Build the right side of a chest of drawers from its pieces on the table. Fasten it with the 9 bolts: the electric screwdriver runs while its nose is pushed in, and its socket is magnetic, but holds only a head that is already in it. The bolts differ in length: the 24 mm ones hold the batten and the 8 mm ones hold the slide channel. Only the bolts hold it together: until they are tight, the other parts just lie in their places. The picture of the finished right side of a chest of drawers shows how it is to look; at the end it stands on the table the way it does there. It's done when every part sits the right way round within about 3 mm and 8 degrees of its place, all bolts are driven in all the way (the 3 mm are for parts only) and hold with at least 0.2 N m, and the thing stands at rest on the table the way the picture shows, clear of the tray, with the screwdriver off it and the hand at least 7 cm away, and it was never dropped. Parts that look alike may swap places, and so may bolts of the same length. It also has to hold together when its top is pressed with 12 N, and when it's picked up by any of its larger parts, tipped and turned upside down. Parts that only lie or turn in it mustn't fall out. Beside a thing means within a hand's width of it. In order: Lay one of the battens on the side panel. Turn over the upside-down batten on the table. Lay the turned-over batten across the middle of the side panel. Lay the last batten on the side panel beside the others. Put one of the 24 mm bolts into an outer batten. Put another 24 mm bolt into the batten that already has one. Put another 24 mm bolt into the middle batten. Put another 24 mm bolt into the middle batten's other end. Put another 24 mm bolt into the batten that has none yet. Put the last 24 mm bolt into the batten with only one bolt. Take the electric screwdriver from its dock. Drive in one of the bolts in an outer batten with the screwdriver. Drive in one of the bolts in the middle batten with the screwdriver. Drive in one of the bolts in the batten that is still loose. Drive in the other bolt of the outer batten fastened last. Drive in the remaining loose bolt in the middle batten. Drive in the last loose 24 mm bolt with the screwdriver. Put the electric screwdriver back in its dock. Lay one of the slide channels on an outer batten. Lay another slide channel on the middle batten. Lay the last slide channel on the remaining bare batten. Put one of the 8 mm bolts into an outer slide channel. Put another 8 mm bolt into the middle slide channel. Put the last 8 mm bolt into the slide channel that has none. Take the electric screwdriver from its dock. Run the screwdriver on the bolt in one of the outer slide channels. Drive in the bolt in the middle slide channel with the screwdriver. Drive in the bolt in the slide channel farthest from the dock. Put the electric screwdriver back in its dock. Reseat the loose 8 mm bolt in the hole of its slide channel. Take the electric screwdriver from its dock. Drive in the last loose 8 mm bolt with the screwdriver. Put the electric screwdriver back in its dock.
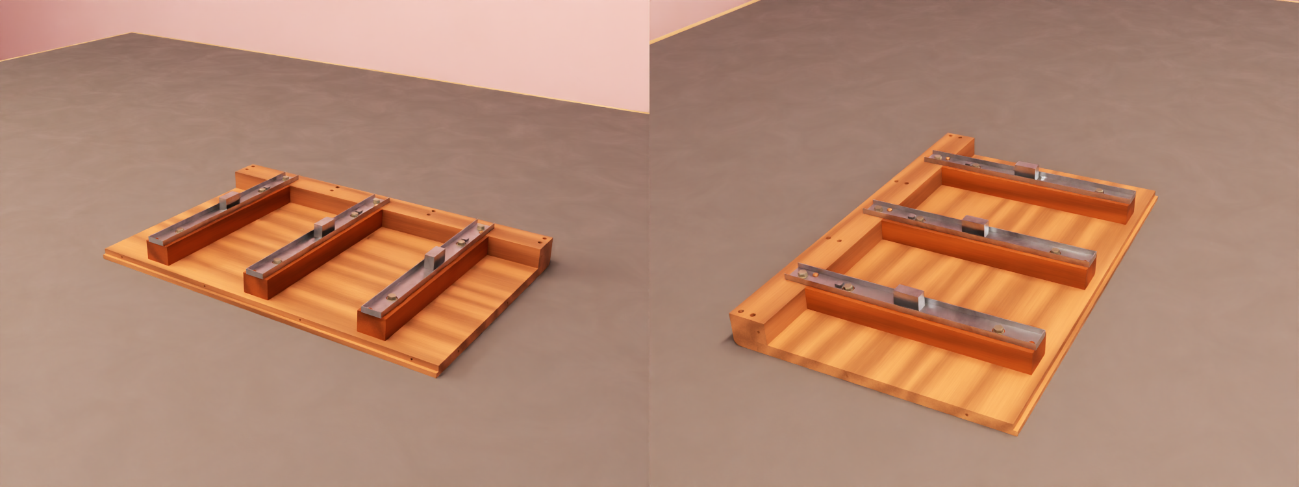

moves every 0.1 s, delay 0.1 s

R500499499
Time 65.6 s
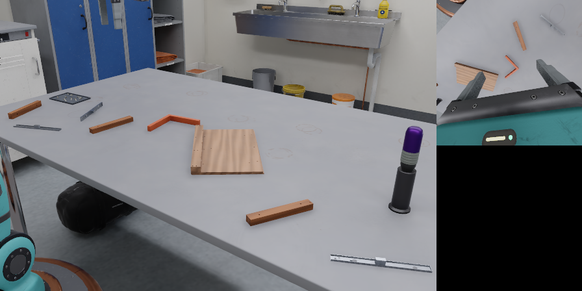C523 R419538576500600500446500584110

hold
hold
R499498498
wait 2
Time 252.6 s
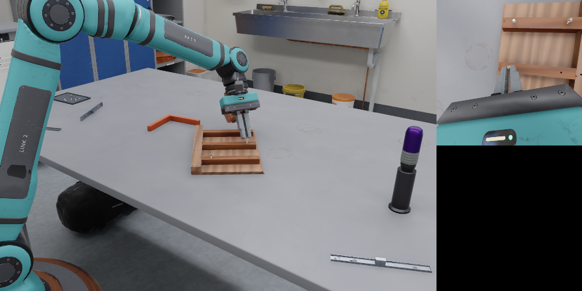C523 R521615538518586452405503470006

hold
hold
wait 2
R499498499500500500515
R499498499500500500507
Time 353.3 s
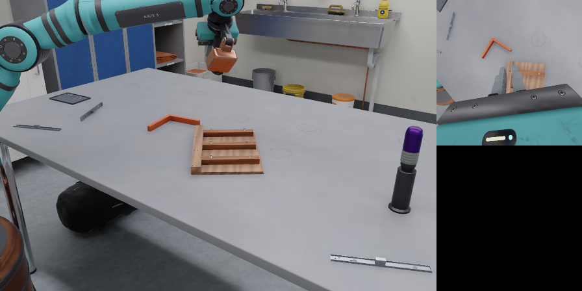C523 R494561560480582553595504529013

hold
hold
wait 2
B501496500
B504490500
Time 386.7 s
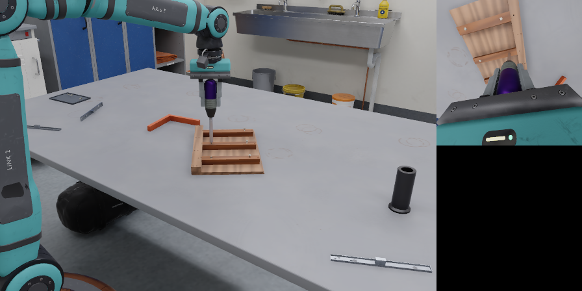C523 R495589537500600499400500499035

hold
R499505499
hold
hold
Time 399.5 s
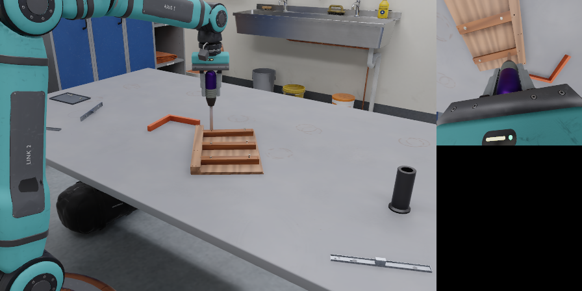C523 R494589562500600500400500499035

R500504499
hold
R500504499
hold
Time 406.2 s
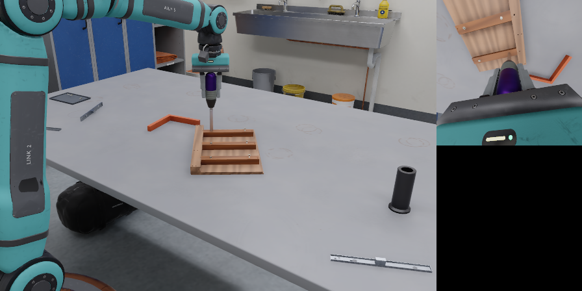C523 R494590562500600500400500499035

hold
hold
hold
hold
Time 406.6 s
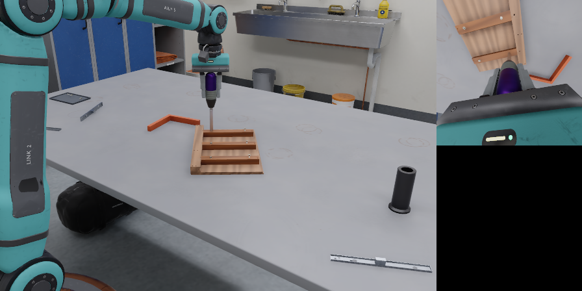C523 R494590562500600500400500499035

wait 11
R500503499
R499500500
R499497500500500501500
R503497499500500503500
R507499499501500507500
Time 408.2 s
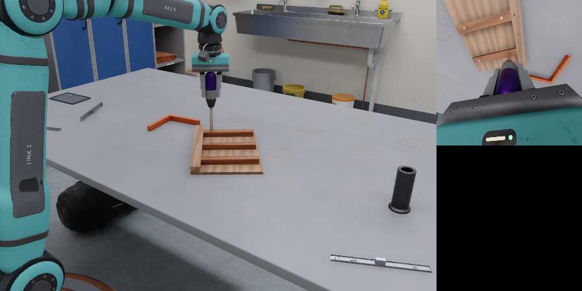C523 R494589562500600499400500499035

R512500499501500511500
R514501499500500513500
R515502499500500513500
R515502499500500513500
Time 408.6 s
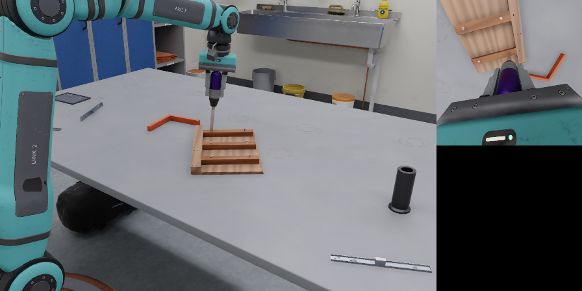C523 R498589562488599500401488499035

R515502499500500512500
R515503499500500512500
R514503499500500511500
R512502499501500509500
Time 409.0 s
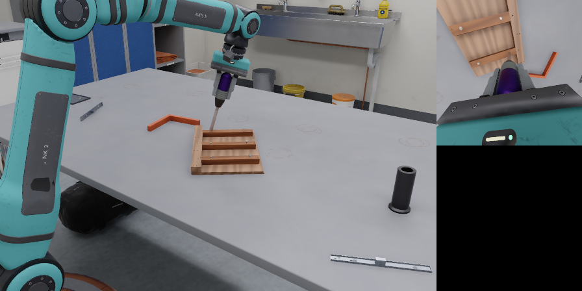C523 R503590562471596499404471499035

R508499499501500506500
R504496500
R502492500500500500500
R501488499
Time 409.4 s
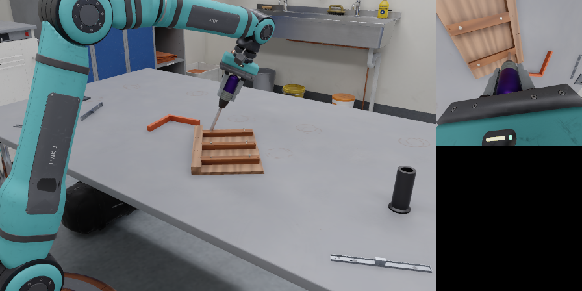C523 R506591562461592499408461499035

R502483498500500499500
R506481499500500496500
R514482500500500490500
R522487502500500483500
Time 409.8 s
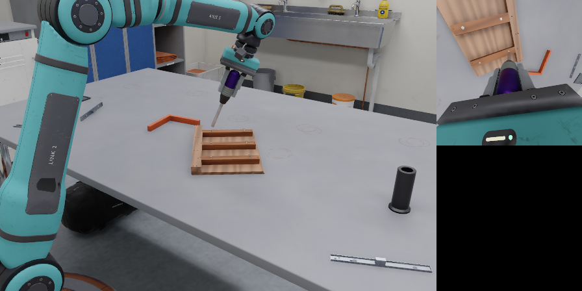C523 R507586562463593500407463499035

R529491504501500478500
R530493504501500477500
R527494503501500479500
R521495502500500483500
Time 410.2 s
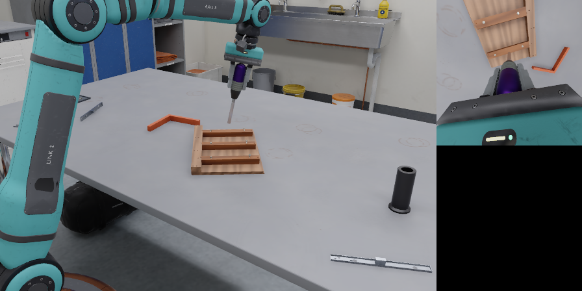C523 R516583563484599500401484499034

R513497501500500489500
hold
R502501499
R500503499
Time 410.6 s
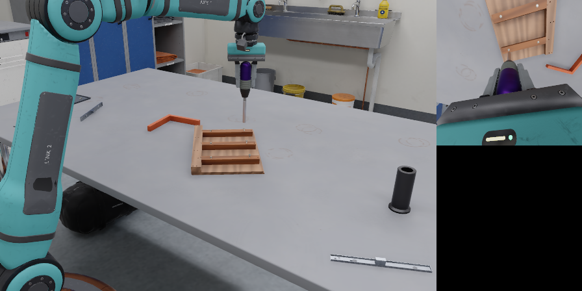C523 R521583564500600500400500499035

R500504499
R499503499
hold
R499499499
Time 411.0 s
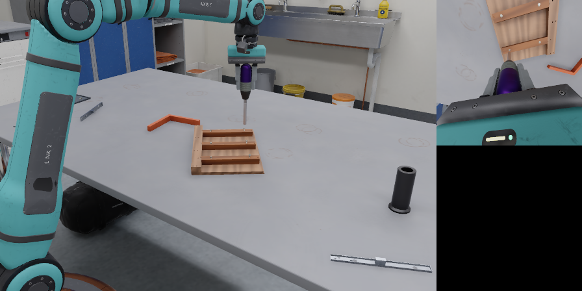C523 R522584564500600500400500499035

hold
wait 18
R499498497
R499499495500501499500
R499500494
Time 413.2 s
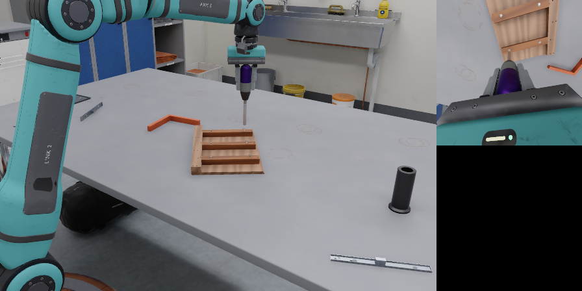C523 R521585564500600500400500499035

R499501495
R499501497
R499501498
R499501498
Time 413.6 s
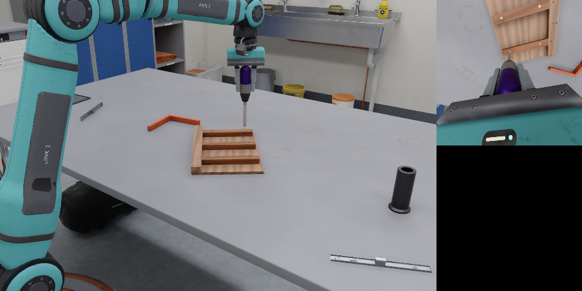C523 R521586563501600500400501500035

R499501498
R499501498
R499500499
R499500499
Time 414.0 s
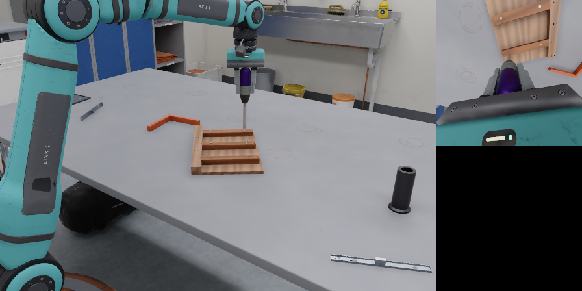C523 R521587562501600500400501500035

R500498499
hold
hold
hold
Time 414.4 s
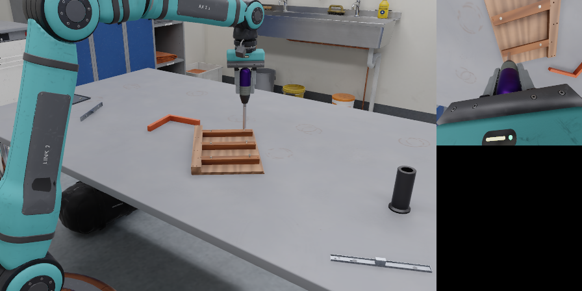C523 R521587562500600500400500500035

hold
hold
hold
hold
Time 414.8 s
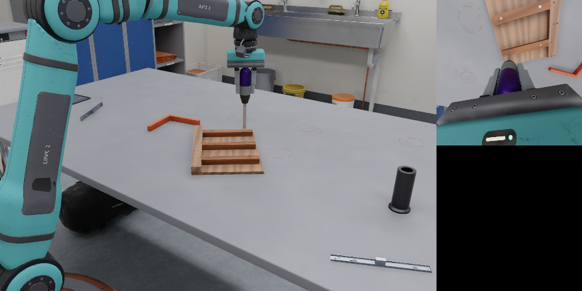C523 R521587562500600500400500500035

R499501500
R499503500
R499505500
R500506500
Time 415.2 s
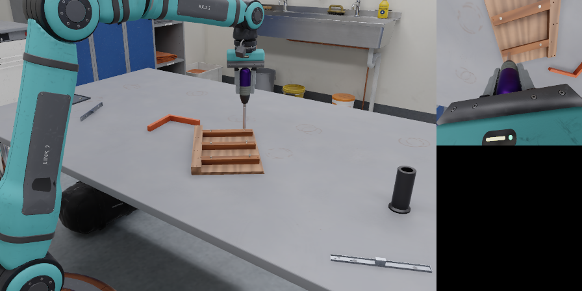C523 R521587562500600500400500500035

hold
hold
hold
R500504500
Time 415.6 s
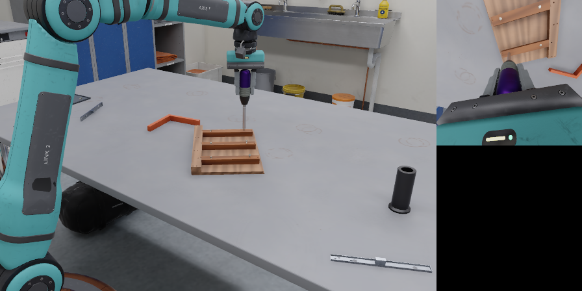C523 R521588562500600499400500500035

R500503499500500500500
R500503499
R500503499
R500504499
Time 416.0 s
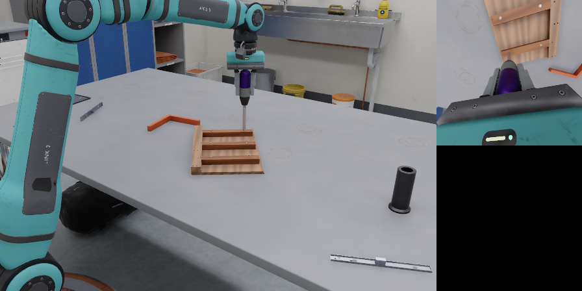C523 R521588563500600499400500500035

hold
hold
R500504499
hold
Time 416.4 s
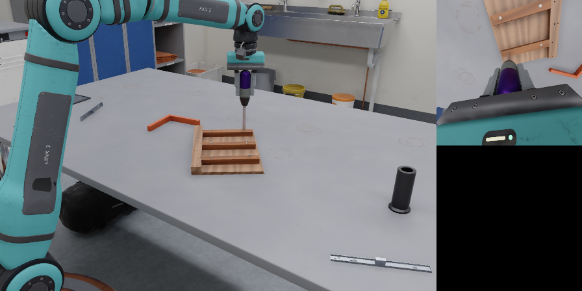C523 R521589562500600499400500500035

hold
R500504500
hold
R499505499
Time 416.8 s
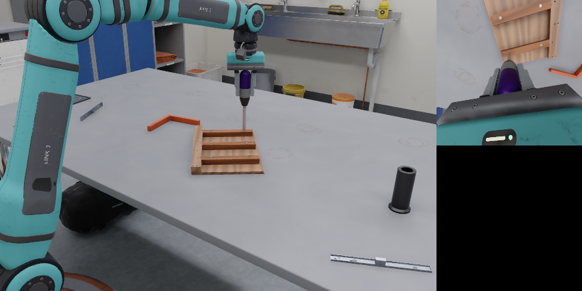C523 R521589562500600499400500500035

R499504499
hold
hold
R500504499
